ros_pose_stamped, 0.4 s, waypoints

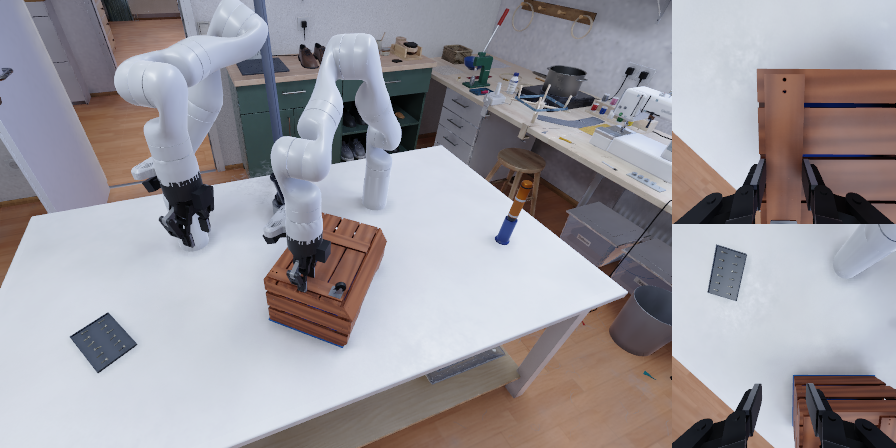R 378 -282 299, 0 0 -100, -73 68 0, 47. L 489 -71 188, 0 0 -100, -74 67 0, 36. Camera 1016 -216 807, -71 29 -64, 36 93 3
right_pose: {position: {x: 0.3779, y: -0.2818, z: 0.2993}, orientation: {x: -0.399, y: 0.917, z: -0.001, w: 0.001}}
right_gripper: {position: 0.0466}
left_pose: {position: {x: 0.4892, y: -0.0713, z: 0.1880}, orientation: {x: 0.404, y: -0.915, z: 0.000, w: 0.002}}
left_gripper: {position: 0.0362}

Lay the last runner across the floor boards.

right_pose: {position: {x: 0.3781, y: -0.2811, z: 0.2991}, orientation: {x: -0.401, y: 0.916, z: 0.001, w: 0.001}}
left_pose: {position: {x: 0.4870, y: -0.0711, z: 0.1880}, orientation: {x: 0.405, y: -0.914, z: 0.000, w: 0.003}}
left_gripper: {position: 0.0265}
